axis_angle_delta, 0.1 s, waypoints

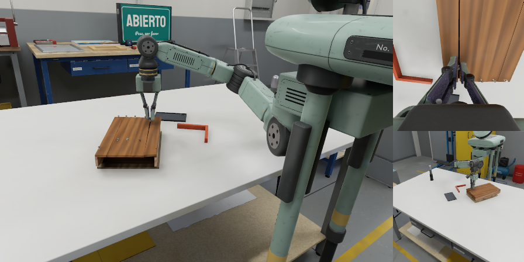R 707 193 99, -1 -2 -100, 49 87 -2, 6. Base. Camera -174 598 460, 75 -53 -40, -56 -83 5

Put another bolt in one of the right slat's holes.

position: 0.0 0.0 0.0; rotation: 0.02 -0.13 -0.99 0.5; gripper: 0.7
base: 0.0 0.0 0.0
